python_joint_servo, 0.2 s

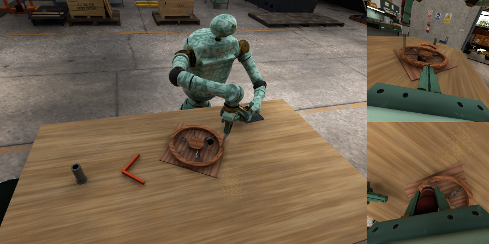R joints 116 40 -98 76 -114 104 -30, 632 -271 947, 9 5 -99, 52 -85 0, 35. L joints 55 20 -64 89 -68 35 -86, 503 -112 842, 7 -99 -9, -100 -7 0, 2. Torso joints 213. Base. Camera 1127 -873 1631, -62 41 -66, 50 86 6
right.servo_j([2.024, 0.705, -1.711, 1.319, -1.995, 1.809, -0.515])
right.gripper.move(0.035)
left.servo_j([0.961, 0.352, -1.118, 1.549, -1.192, 0.611, -1.497])
left.gripper.move(0.002)
torso.move(0.213)
base.move(0.000, 0.000, 0.000)

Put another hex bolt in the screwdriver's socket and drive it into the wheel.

right.servo_j([2.026, 0.704, -1.712, 1.319, -1.993, 1.813, -0.523])
right.gripper.move(0.025)
left.servo_j([0.960, 0.353, -1.117, 1.550, -1.191, 0.611, -1.498])
left.gripper.move(0.000)
